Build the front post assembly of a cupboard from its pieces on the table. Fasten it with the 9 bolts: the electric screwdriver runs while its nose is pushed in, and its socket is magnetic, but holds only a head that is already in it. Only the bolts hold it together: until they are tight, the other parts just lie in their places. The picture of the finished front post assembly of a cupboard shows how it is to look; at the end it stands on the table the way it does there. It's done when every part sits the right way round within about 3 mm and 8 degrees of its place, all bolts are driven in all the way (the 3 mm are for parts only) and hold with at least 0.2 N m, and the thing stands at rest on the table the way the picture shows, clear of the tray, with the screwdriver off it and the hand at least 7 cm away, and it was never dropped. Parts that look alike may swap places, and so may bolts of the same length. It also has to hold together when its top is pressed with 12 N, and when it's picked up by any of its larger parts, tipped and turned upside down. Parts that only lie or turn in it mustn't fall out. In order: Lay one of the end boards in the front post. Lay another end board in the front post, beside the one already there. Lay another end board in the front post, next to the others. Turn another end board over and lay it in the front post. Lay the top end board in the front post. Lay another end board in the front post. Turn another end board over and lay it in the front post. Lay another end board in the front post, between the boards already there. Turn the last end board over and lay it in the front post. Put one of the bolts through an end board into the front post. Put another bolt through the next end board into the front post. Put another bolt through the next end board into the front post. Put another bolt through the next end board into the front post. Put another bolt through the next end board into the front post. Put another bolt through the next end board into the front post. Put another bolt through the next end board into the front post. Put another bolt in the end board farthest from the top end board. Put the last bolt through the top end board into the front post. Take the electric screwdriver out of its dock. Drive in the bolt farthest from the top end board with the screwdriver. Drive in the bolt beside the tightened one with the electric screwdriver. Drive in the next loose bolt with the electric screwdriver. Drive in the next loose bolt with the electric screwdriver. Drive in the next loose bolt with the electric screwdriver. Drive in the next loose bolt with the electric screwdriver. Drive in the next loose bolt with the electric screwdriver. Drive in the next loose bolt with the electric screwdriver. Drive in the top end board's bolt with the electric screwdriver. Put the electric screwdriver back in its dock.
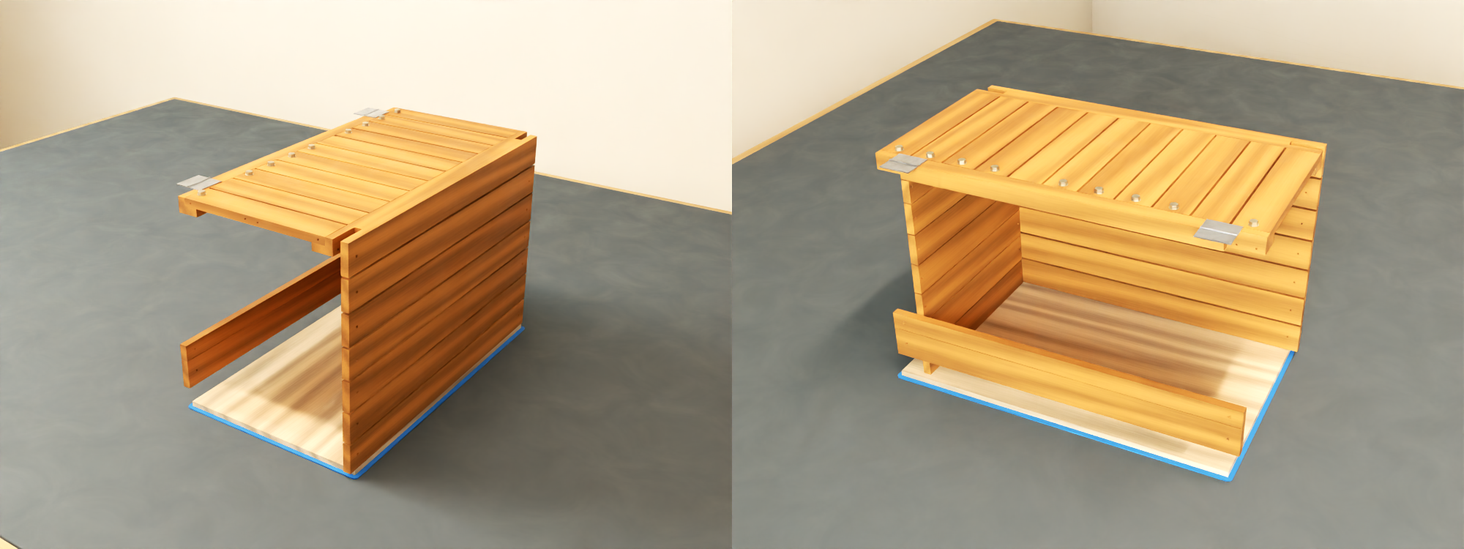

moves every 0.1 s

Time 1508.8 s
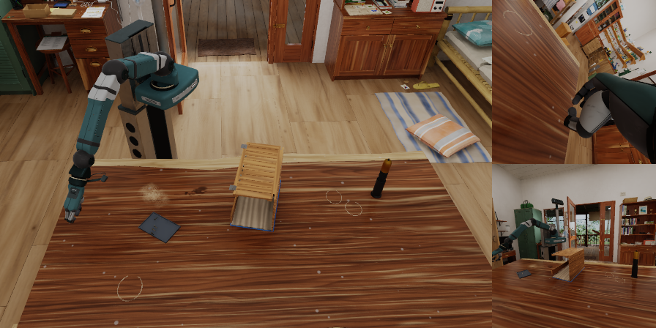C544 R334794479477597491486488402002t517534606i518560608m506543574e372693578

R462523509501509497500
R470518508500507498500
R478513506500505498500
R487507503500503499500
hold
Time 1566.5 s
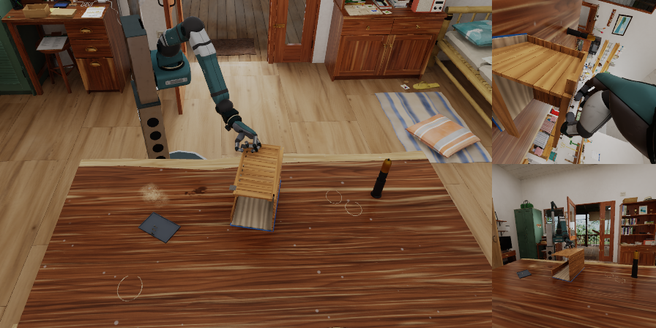C544 R503767546493547412599493488017t517524606i517570608m507543574e444675641

hold
hold
hold
hold
hold
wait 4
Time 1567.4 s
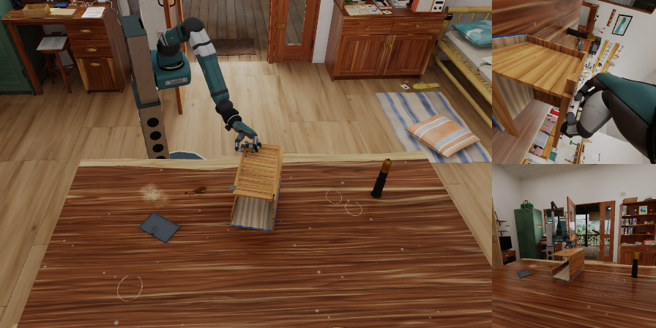C544 R503767546493547412599493488017t517524606i517570608m507543574e444675641

hold
hold
hold
hold
hold
hold
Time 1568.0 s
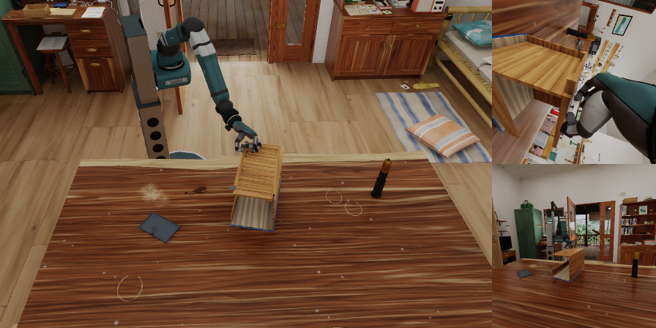C544 R503767546493547412599493488017t517524606i517570608m507543574e444675641

hold
hold
hold
hold
hold
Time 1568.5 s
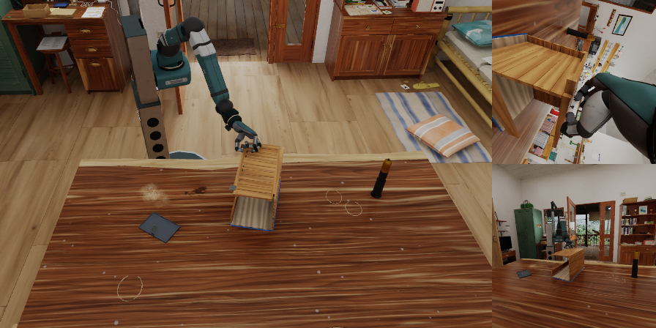C544 R503767546493547412599493488017t517524606i517570608m507543574e444675641

hold
hold
hold
hold
hold
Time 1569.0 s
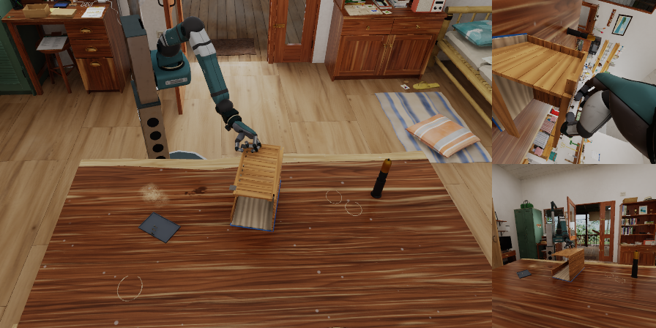C544 R503767546493547412599493488017t517524606i517570608m507543574e444675641

hold
hold
hold
hold
hold
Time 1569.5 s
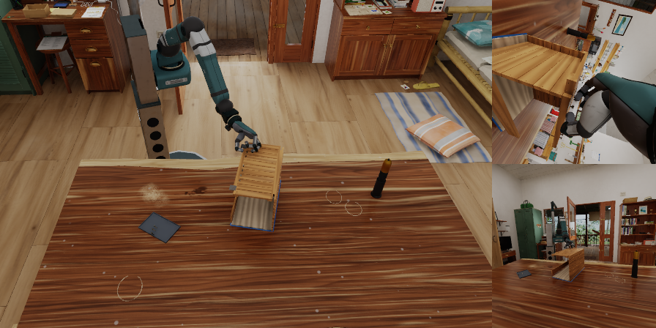C544 R503767546493547412599493488017t517524606i517570608m507543574e444675641

hold
hold
hold
hold
hold
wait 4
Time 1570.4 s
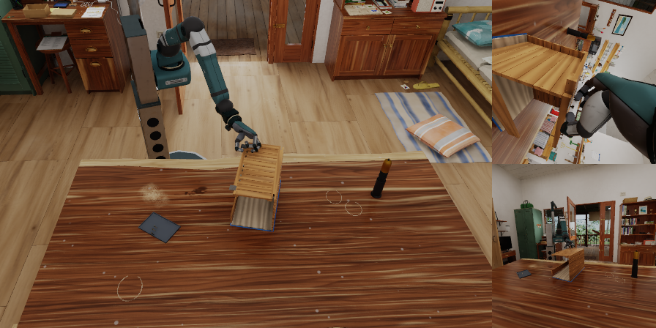C544 R503767546493547412599493488017t517524606i517570608m507543574e444675641

hold
hold
hold
hold
hold
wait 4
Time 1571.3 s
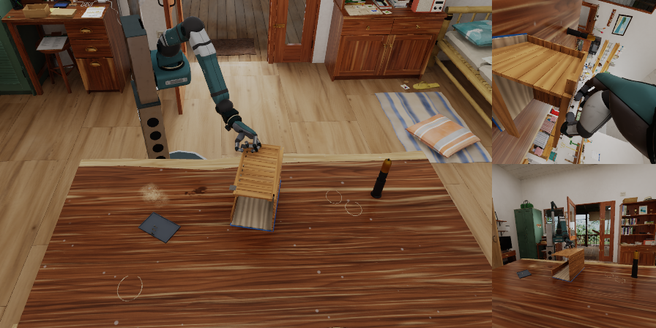C544 R503767546493547412599493488017t517524606i517570608m507543574e444675641

hold
hold
hold
hold
hold
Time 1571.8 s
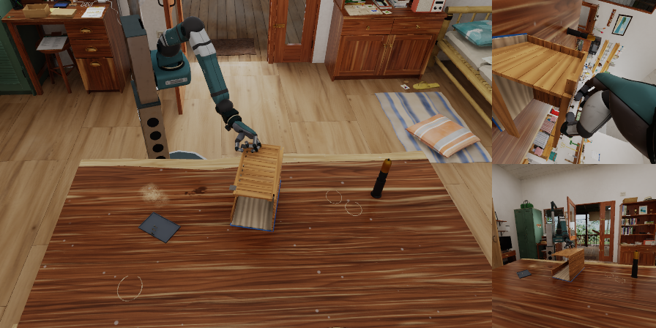C544 R503767546493547412599493488017t517524606i517570608m507543574e444675641

hold
hold
hold
hold
hold
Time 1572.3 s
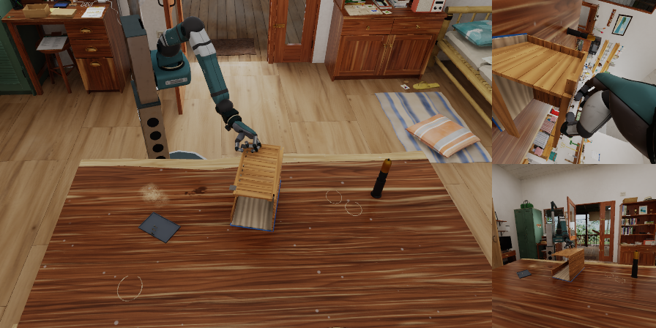C544 R503767546493547412599493488017t517524606i517570608m507543574e444675641

hold
hold
hold
hold
hold
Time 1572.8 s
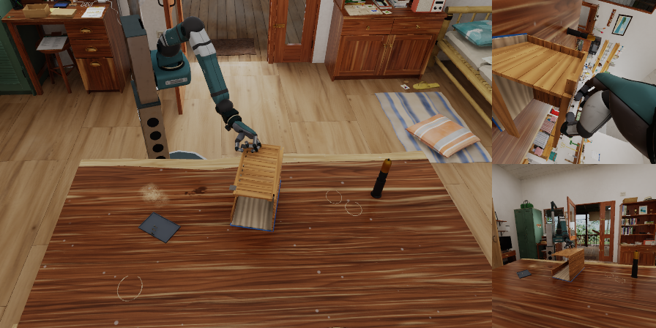C544 R503767546493547412599493488017t517524606i517570608m507543574e444675641

hold
hold
hold
hold
hold
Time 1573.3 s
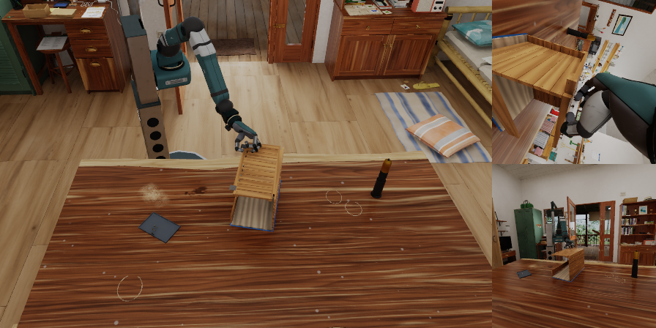C544 R503767546493547412599493488017t517524606i517570608m507543574e444675641

hold
hold
hold
hold
hold
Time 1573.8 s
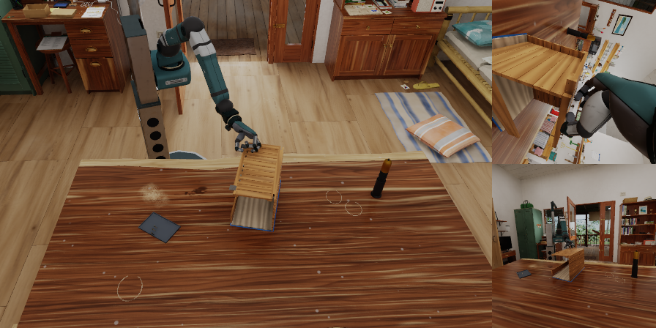C544 R503767546493547412599493488017t517524606i517570608m507543574e444675641

hold
hold
hold
hold
hold
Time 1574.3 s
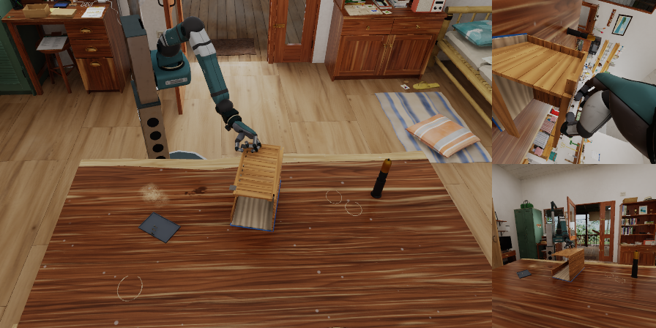C544 R503767546493547412599493488017t517524606i517570608m507543574e444675641

hold
hold
hold
hold
hold
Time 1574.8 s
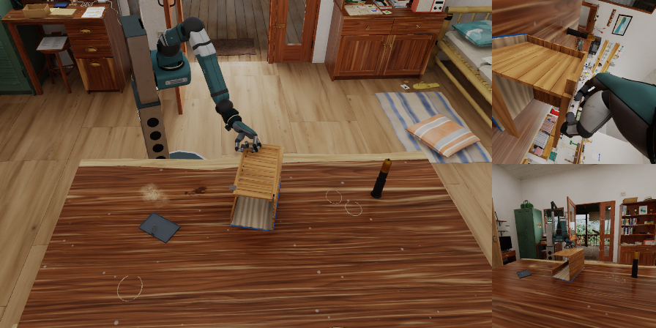C544 R503767546493547412599493488017t517524606i517570608m507543574e444675641

hold
hold
hold
hold
hold
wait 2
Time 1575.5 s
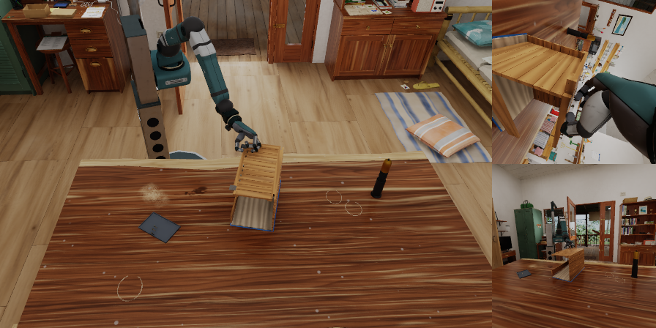C544 R503767546493547412599493488017t517524606i517570608m507543574e444675641

hold
hold
hold
hold
hold
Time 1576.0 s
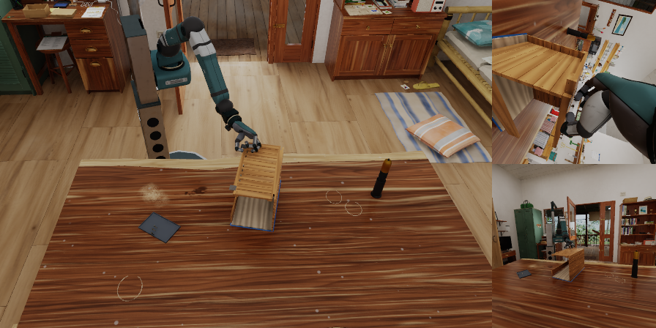C544 R503767546493547412599493488017t517524606i517570608m507543574e444675641

hold
hold
hold
hold
hold
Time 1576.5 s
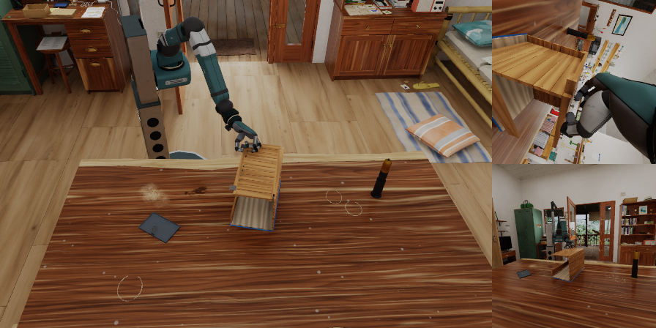C544 R503767546493547412599493488017t517524606i517570608m507543574e444675641

hold
hold
hold
hold
hold
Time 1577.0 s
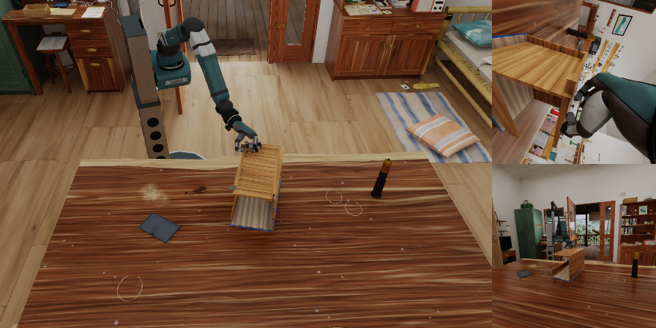C544 R503767546493547412599493488017t517524606i517570608m507543574e444675641

hold
hold
hold
hold
hold
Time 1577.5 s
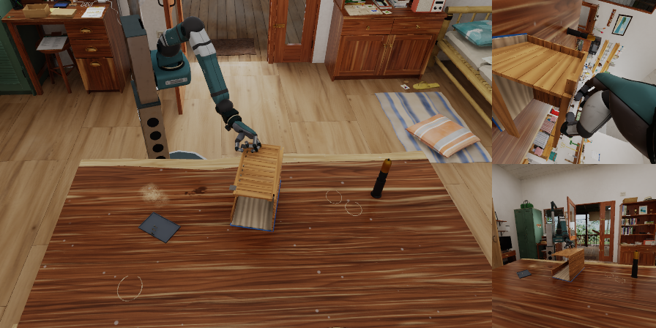C544 R503767546493547412599493488017t517524606i517570608m507543574e444675641

hold
hold
hold
hold
hold
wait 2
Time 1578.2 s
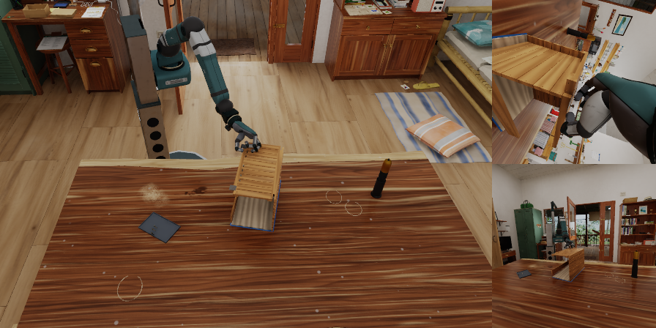C544 R503767546493547412599493488017t517524606i517570608m507543574e444675641

hold
hold
hold
hold
hold
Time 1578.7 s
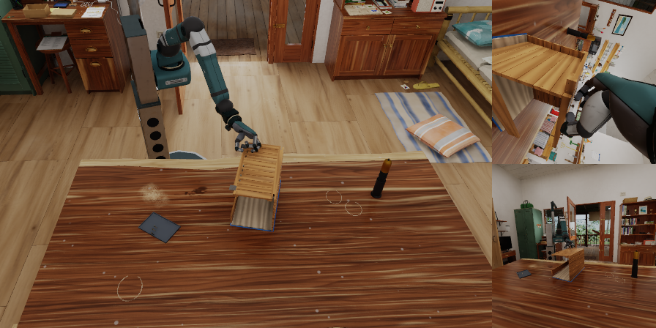C544 R503767546493547412599493488017t517524606i517570608m507543574e444675641

hold
hold
hold
hold
hold
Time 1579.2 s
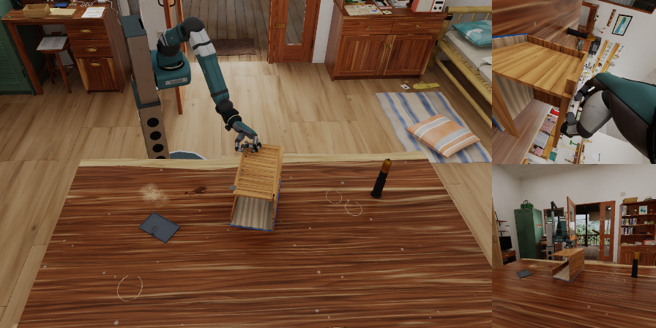C544 R503767546493547412599493488017t517524606i517570608m507543574e444675641

hold
hold
hold
hold
hold
